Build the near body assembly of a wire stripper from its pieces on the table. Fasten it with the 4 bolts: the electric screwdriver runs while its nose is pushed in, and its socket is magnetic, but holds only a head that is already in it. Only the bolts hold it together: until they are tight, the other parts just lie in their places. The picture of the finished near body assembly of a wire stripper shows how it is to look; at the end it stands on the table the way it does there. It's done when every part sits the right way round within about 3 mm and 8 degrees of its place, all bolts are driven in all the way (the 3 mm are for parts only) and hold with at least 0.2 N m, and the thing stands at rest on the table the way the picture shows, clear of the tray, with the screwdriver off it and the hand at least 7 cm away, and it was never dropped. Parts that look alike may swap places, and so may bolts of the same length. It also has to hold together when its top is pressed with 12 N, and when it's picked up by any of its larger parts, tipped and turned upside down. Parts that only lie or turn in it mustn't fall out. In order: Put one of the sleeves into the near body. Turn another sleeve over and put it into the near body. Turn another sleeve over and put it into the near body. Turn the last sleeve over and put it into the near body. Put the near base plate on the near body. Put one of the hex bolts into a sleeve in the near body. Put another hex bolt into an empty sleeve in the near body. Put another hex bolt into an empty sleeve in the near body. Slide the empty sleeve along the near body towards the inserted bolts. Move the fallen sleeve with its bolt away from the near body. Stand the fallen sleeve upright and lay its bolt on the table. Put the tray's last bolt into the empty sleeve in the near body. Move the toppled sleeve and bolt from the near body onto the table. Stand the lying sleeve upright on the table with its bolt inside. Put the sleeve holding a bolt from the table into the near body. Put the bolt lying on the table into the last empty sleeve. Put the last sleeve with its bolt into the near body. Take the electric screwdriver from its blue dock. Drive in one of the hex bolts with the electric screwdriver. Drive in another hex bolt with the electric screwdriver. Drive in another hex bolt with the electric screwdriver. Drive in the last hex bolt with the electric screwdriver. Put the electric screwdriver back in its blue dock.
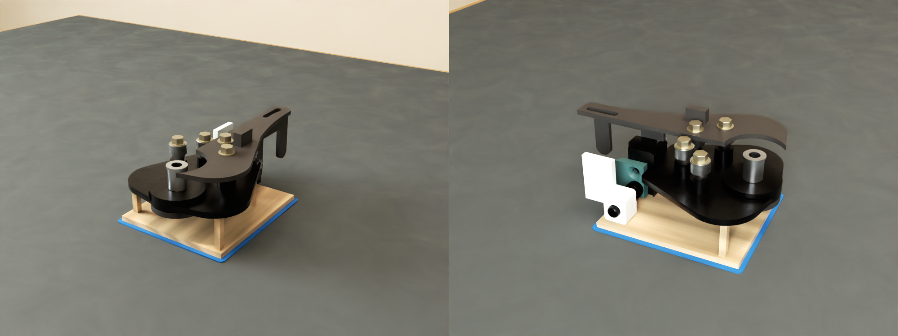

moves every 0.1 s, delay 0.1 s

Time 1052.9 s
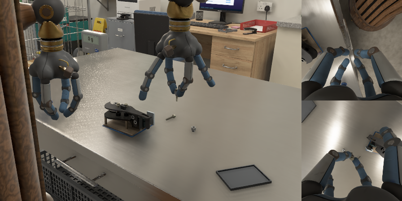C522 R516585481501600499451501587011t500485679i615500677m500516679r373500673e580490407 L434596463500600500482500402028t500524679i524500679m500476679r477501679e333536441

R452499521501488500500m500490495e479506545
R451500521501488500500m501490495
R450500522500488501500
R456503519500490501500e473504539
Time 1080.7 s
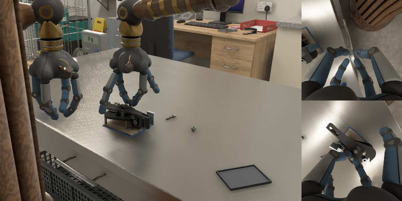C522 R484600496498600501428498569011t500485679i615500677m500515679r373500673e562500430 L434596463500600500482500402028t500524679i524500679m500476679r477501679e333536440

R499498500
hold
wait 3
R500500499
hold
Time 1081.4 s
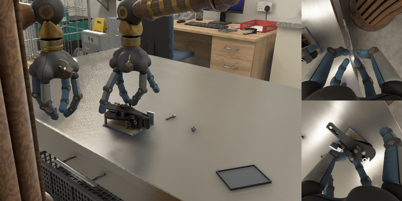C522 R484600496498600501428498569011t500485679i615500677m500515679r373500673e562500430 L434596463500600500482500402028t500524679i524500679m500476679r477501679e333536440

hold
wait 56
R499500499
hold
hold
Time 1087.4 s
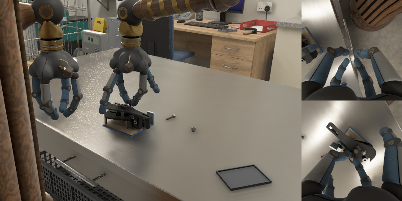C522 R484600496498600501428498569011t500485679i615500677m500515679r373500673e562500430 L434596463500600500482500402028t500524679i524500679m500476679r477501679e333536440

R499500499
R499501499
R499501499
R499501499
hold
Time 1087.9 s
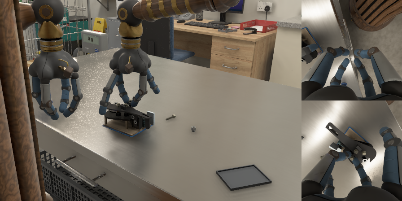C522 R484601496498600501428498569011t500485679i615500677m500515679r373500673e561500430 L434596463500600500482500402028t500524679i524500679m500476679r477501679e333536440

hold
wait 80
R500501499
R500502498
R500502498e499499502
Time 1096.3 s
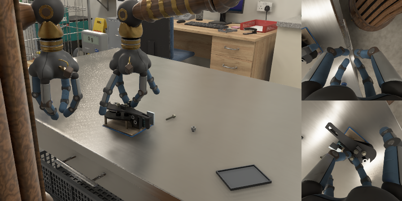C522 R484602496498600501428498569011t500485679i615500677m500515679r373500673e561501430 L434596463500600500482500402028t500524679i524500679m500476679r477501679e333536440

R499501499
R499501500
R499502501
R499502500
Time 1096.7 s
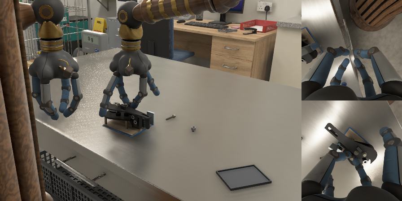C522 R484603496498600501428498569011t500485679i615500677m500515679r373500673e561501430 L434596463500600500482500402028t500524679i524500679m500476679r477501679e333536440

R499502499
R499502499
hold
hold
